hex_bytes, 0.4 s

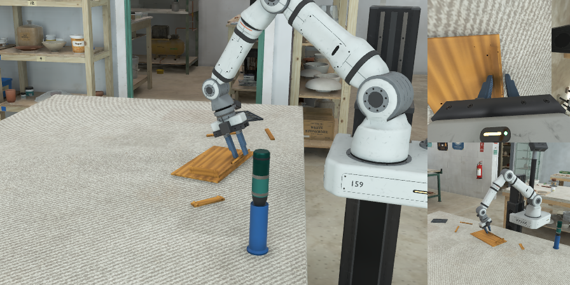R 93 547 1654, 36 92 -16, 83 -40 -38, 27. Base. Camera 1335, 0 30 95, 100 -1 0

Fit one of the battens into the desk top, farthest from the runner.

80B8197F28127FF801C10800800800
